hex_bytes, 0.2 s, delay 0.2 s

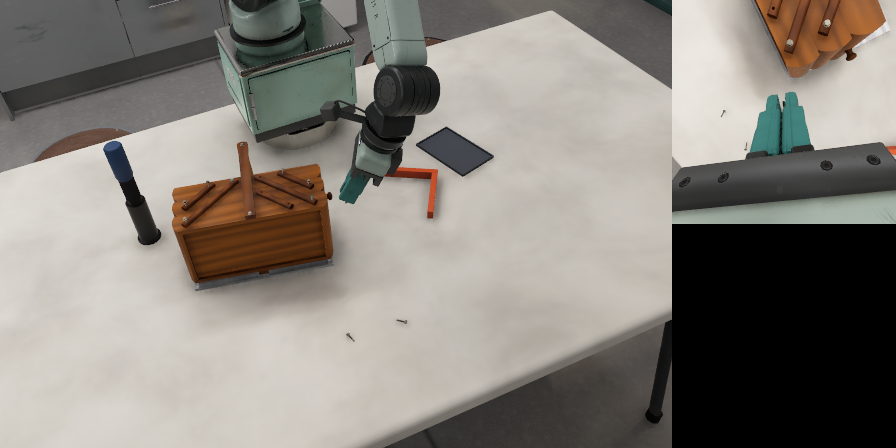R -34 725 803, -43 90 6, 11 -1 99, 6. Camera 920, -5 70 71, 100 8 0

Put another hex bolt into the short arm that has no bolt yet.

8E48157EC7266A4AB7FF7
